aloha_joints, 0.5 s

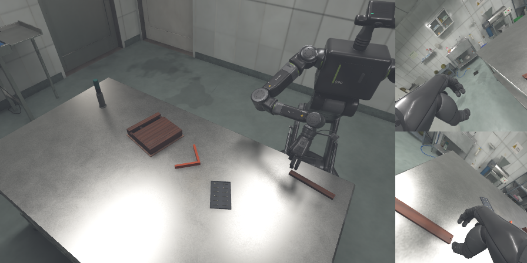R joints 55 36 -63 109 25 -96 80, 502 -167 87, 0 0 -100, 92 -39 0, 43, tips 15 18 125, 24 76 125, 6 76 125, -10 40 66, -21 39 59. L joints 55 76 -41 123 59 -58 36, 488 303 274, 30 -7 -95, -93 20 -31, 36, tips 15 -21 125, 24 -72 126, 7 -72 126, -10 -40 66, -21 -39 60. Torso joints 277. Base. Camera 1441 -356 1059, -70 -23 -68, -32 95 1
[0.967, 1.325, -0.720, 2.149, 1.032, -1.006, 0.636, 0.37, 0.015, -0.021, 0.125, 0.024, -0.072, 0.126, 0.007, -0.072, 0.126, -0.010, -0.040, 0.066, -0.021, -0.039, 0.060, 0.957, 0.623, -1.098, 1.901, 0.434, -1.683, 1.395, 0.45, 0.015, 0.018, 0.125, 0.024, 0.076, 0.125, 0.006, 0.076, 0.125, -0.010, 0.040, 0.066, -0.021, 0.039, 0.059, 0.277, 0.000, 0.000, 0.000]

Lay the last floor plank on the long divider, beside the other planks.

[0.967, 1.325, -0.720, 2.149, 1.032, -1.007, 0.636, 0.37, 0.015, -0.021, 0.125, 0.024, -0.072, 0.126, 0.007, -0.072, 0.126, -0.010, -0.040, 0.066, -0.021, -0.039, 0.060, 0.900, 0.619, -1.123, 1.857, 0.375, -1.610, 1.411, 0.45, 0.015, 0.018, 0.125, 0.024, 0.076, 0.125, 0.006, 0.076, 0.125, -0.010, 0.040, 0.066, -0.021, 0.039, 0.059, 0.277, 0.000, 0.000, 0.000]
